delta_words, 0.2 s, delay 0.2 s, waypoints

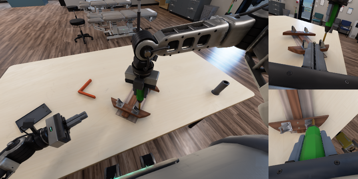R 27 330 253, 0 100 0, 94 0 -34, 33. L -211 377 174, 81 0 59, 59 0 -81, 2. Base. Head -15 50. Camera 521, 0 77 64, 100 0 0

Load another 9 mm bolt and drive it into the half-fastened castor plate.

R down 5 ccw 1 close 10 L right 0 tipnear 1 close 2 B500500500
